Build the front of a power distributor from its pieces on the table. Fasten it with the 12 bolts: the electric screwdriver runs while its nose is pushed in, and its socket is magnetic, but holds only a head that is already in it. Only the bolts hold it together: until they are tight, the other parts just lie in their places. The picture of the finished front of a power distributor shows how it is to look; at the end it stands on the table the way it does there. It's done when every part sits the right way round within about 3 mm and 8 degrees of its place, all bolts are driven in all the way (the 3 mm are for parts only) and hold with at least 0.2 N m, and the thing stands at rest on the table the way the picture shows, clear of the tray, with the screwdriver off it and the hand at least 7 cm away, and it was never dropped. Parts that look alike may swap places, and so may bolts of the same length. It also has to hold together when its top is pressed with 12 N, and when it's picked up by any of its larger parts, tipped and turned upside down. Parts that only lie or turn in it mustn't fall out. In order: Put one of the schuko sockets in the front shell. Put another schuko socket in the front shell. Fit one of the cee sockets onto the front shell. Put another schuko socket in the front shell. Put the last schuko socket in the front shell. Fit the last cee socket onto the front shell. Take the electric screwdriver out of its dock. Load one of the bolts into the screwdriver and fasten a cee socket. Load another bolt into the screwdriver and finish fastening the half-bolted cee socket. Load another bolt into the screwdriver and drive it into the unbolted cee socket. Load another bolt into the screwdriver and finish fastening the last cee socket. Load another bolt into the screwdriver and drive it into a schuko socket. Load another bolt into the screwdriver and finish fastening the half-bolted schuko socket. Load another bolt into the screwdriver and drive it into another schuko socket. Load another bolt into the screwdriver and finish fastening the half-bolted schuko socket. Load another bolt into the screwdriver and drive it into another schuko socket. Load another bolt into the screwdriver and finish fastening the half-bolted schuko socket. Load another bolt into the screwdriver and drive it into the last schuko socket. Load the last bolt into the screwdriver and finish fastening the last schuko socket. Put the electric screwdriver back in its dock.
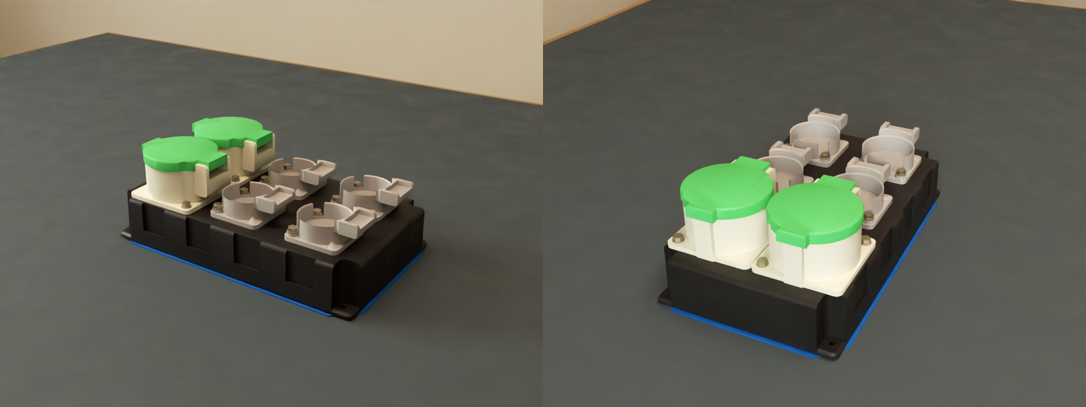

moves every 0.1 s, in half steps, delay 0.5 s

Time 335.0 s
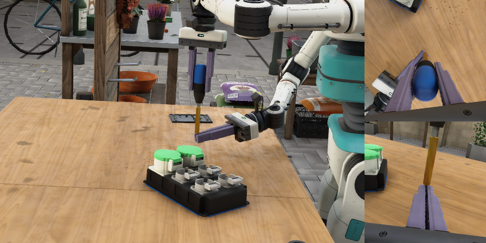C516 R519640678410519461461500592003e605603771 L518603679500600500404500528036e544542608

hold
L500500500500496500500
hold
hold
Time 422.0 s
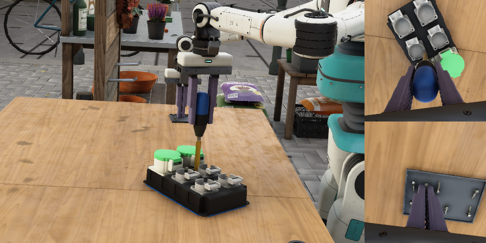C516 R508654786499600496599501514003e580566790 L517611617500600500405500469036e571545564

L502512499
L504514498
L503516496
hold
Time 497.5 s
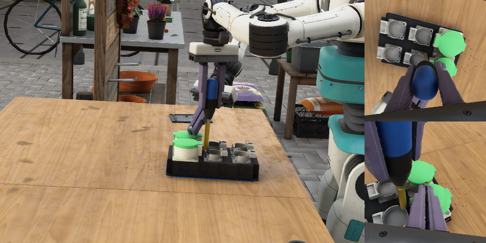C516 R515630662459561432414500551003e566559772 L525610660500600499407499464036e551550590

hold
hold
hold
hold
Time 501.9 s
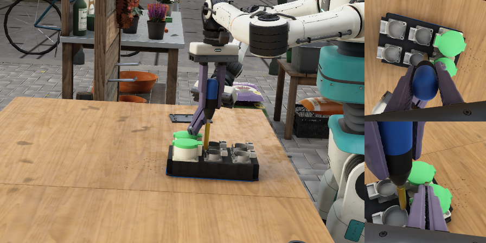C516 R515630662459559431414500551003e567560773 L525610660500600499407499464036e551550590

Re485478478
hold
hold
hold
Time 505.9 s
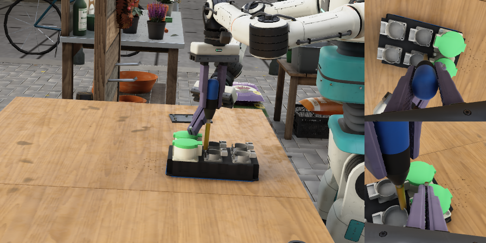C516 R515630662459559431414500551003e565557772 L526610660498600498407497465036e551550590

L483482506497502486500
L481482503501500484500
L482482500503498483500
L483482497506500486500e496486502
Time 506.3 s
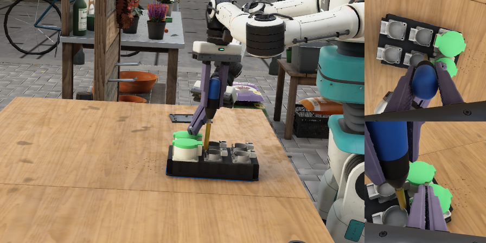C516 R515630662459559431414500551003e565557772 L526610661497600494407495464036e550550593

R506544508 L489482496508500489500
L495484498506500495500
L502488499506500499500
L507488501503500505500
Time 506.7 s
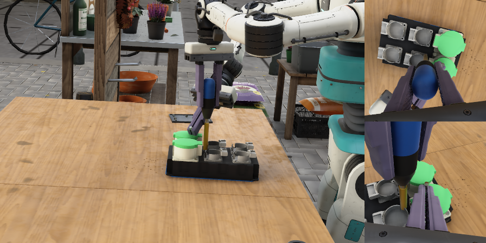C516 R515630662459559431414500551003e565557772 L524610660505600495407503465036e549550594

L512486505500500509500
L512486510496500511500
L510482511494500510500
L508482512493500508500
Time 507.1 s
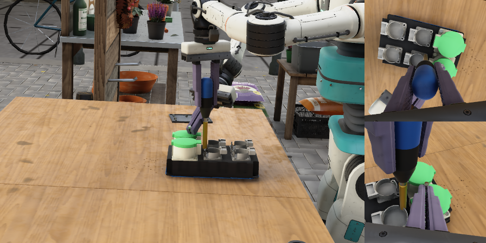C516 R514630662459559431414500551003e565557772 L523609659506600499407506465036e550549592

L504480512494500505500
L498480510494500501500
L493480508496500496500
L488480504500500491500
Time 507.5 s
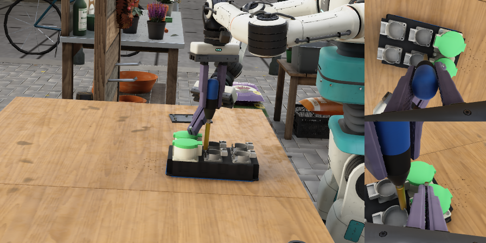C516 R515630662459559431414500551003e565557772 L526610660498600497406497465036e551550590

L487480500502500490500
L489480501503500492500
L493480504
hold
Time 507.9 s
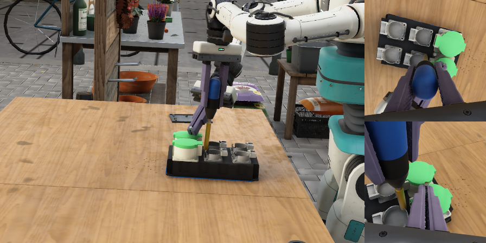C516 R515630662459560431414500551003e565557772 L526610661497600495407495464036e550549592

hold
hold
hold
hold
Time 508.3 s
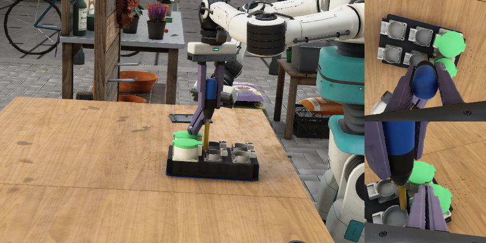C516 R515630662459559431414500551003e565557772 L525610660502600497407501464036e550550592

hold
hold
hold
hold
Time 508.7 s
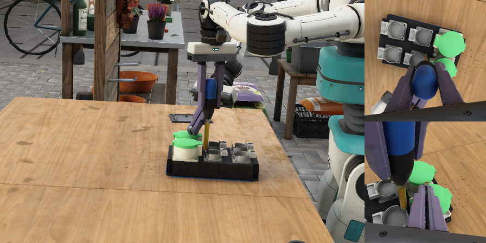C516 R515630662459559431414500551003e565557772 L525610660502600497407500464036e550550592

hold
hold
hold
hold
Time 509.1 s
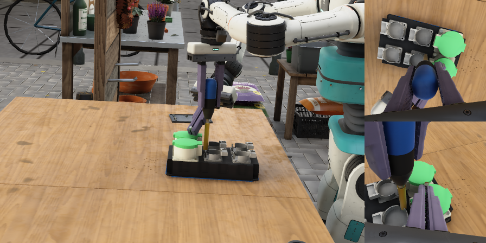C516 R515630662459559431414500551003e565557772 L525610660502600497407500464036e550550592

hold
hold
hold
hold
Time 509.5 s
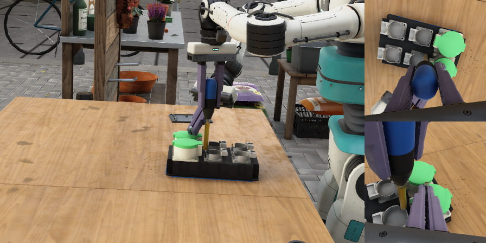C516 R515630662459559431414500551003e565557772 L525610660502600497407500464036e550550592

hold
hold
hold
hold
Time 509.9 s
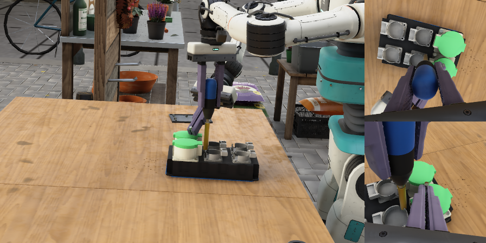C516 R515630662459559431414500551003e565557772 L525610660502600497407501464036e550550592

hold
hold
hold
hold
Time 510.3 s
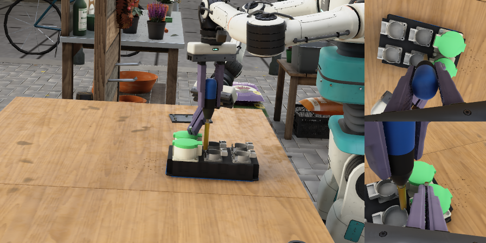C516 R515630662459559431414500551003e565557772 L525610660502600497407501464036e550550592

hold
hold
hold
hold
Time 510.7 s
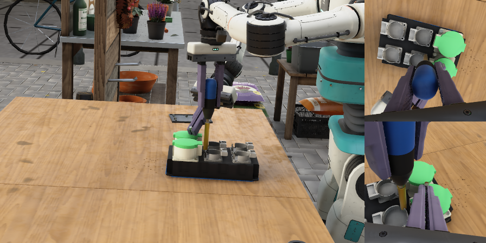C516 R515630662459559431414500551003e565557772 L525610660502600496407501464036e550550592

hold
hold
hold
hold
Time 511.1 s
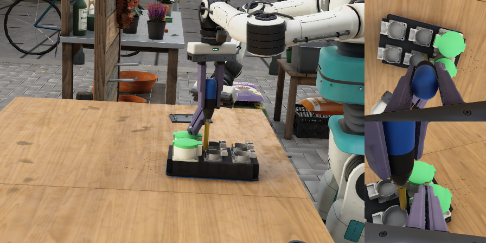C516 R515630662459559431414500551003e565557772 L525610660502600497407500464036e550550592

hold
hold
hold
hold
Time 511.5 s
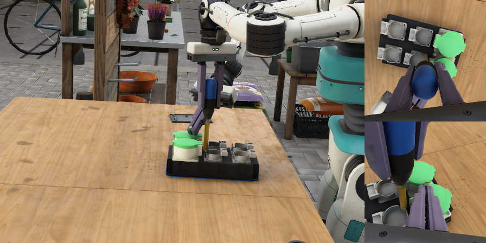C516 R515630662459559431414500551003e565557772 L525610660502600496407501464036e550550592

hold
hold
hold
hold
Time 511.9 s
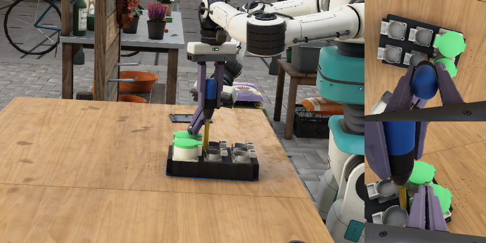C516 R515630662459559431414500551003e565557772 L525610660502600497407501464036e550550592

hold
hold
hold
hold
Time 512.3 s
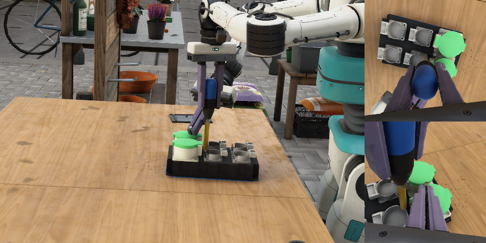C516 R515630662459559431414500551003e565557772 L525610660502600497407501464036e550550592

hold
hold
hold
hold
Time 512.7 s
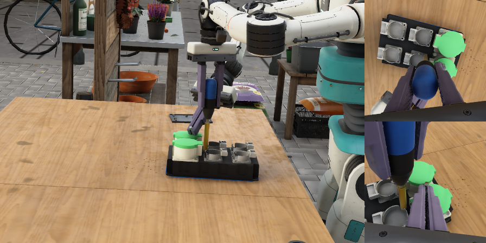C516 R515630662459559431414500551003e565557772 L525610660502600497407501464036e550550592

hold
hold
hold
hold
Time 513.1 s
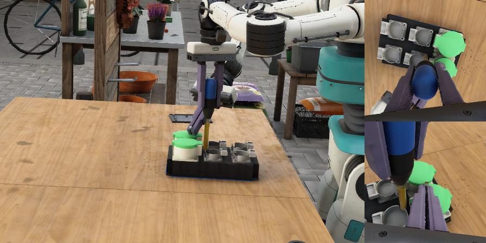C516 R514630662459559431414500551003e565557772 L525610660502600496407501464036e550549592

hold
hold
hold
hold
